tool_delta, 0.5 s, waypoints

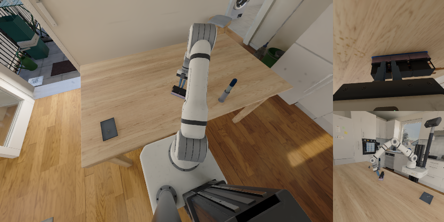R 118 691 647, -19 92 -34, 87 0 -49, 14. Base. Camera 1504, 0 86 51, 100 0 0

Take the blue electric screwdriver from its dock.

R501529437500504501541
